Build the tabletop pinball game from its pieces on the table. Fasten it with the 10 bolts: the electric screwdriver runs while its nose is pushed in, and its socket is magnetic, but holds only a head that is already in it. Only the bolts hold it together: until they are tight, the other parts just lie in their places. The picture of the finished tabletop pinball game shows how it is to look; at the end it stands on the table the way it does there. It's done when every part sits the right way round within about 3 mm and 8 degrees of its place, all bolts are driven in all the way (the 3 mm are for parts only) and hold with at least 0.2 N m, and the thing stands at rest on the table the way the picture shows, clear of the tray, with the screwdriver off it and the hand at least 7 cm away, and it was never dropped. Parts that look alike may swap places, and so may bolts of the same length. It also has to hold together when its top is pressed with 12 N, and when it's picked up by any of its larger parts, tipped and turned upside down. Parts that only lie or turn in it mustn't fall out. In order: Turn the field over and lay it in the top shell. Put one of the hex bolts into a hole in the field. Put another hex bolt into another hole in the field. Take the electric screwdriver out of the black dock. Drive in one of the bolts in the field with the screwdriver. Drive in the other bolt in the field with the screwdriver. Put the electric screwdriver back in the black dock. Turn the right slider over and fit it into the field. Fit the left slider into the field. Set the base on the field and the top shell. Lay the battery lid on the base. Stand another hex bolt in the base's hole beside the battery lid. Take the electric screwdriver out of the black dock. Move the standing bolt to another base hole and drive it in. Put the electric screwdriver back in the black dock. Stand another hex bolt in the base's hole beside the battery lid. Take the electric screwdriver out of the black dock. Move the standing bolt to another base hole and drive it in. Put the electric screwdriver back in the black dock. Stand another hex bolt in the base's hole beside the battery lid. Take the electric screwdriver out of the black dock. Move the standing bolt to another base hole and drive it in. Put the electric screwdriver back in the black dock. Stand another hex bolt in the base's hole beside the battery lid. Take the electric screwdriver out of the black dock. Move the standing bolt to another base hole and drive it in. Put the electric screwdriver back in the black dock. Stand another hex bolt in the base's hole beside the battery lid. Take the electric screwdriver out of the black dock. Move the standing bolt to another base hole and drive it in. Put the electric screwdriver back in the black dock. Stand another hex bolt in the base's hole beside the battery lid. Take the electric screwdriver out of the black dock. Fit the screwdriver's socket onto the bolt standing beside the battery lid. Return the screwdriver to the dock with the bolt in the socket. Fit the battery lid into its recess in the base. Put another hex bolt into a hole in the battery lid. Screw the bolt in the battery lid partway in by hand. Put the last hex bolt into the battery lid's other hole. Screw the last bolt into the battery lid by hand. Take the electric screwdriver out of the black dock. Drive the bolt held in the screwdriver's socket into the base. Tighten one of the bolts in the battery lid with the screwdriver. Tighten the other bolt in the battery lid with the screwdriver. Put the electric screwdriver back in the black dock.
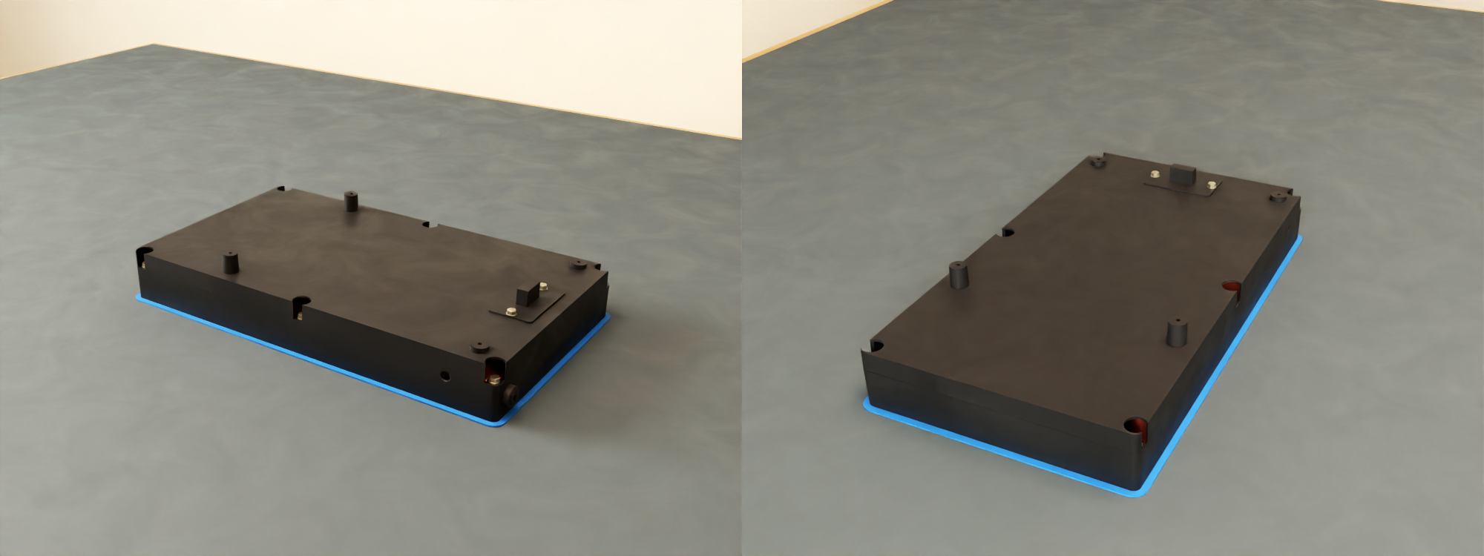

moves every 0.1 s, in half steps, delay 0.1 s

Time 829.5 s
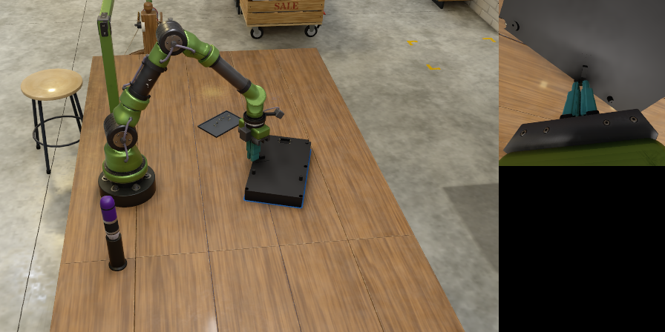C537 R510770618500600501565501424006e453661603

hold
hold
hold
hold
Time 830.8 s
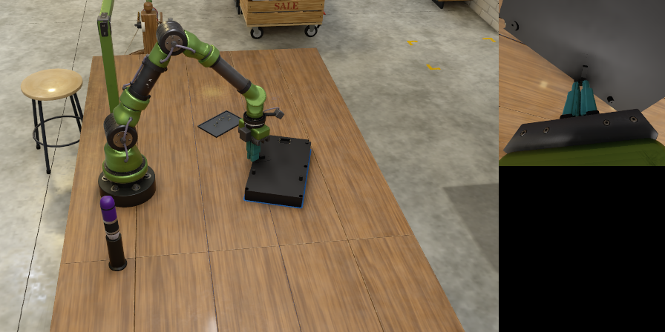C537 R510770618500600501564501424006e453662604

R499502497
R499506497
R500506500
R500504500
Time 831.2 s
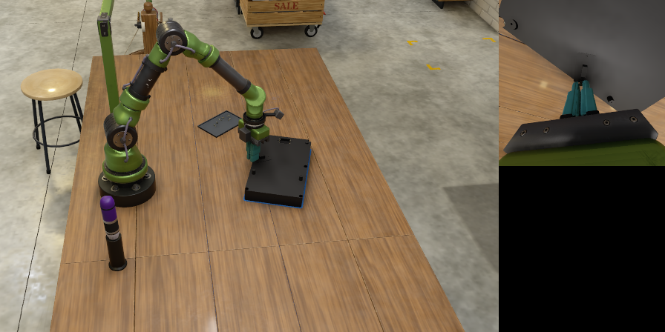C537 R510770618500600501565501424006e453661603

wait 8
R498500499
R498496499
R499496502
hold
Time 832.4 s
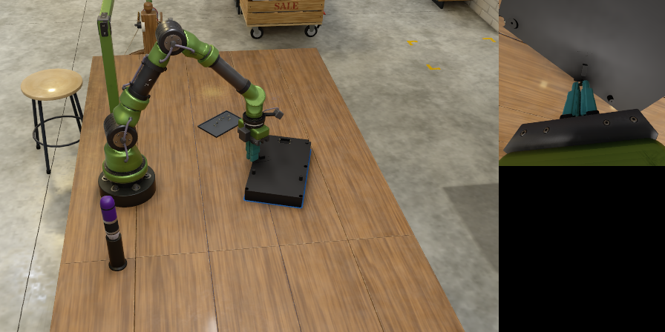C537 R509770618500600501564501424006e453661603

R499504502
R500508500
R500506500
hold
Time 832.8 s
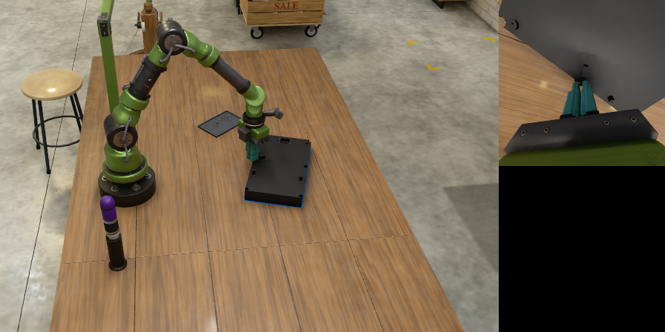C537 R509770618500600501564501424006e453661604

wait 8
R500500500
R500496500
R503496499
R504500499
R504506499
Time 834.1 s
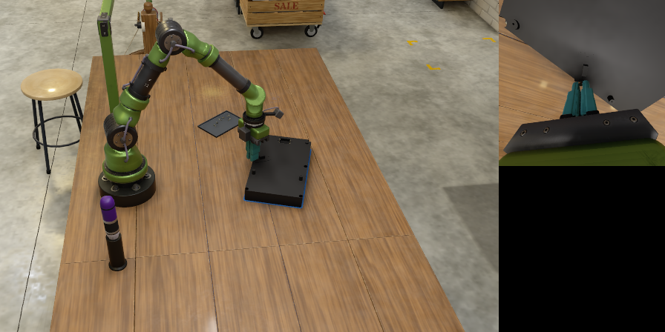C537 R509770618500600501565501424006e453661604

R503508499
hold
hold
hold
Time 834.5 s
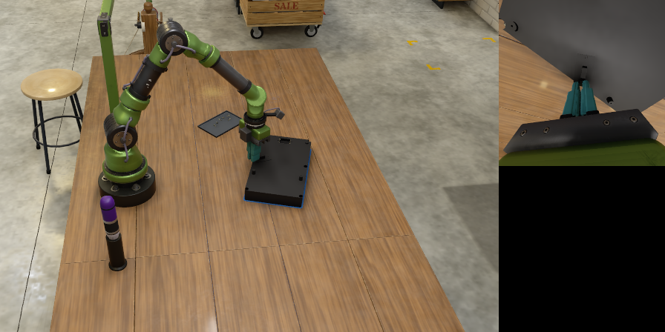C537 R510770618500600501565501424006e453662604

hold
hold
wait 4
R498502499
R498498499
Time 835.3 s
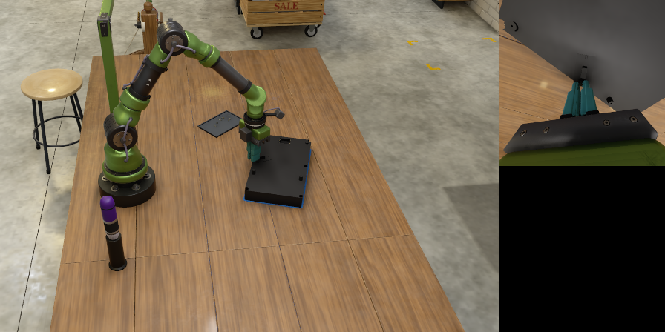C537 R510770618500600501565501424006e453662604

R498496499
R497496501
R497500503
R497506503
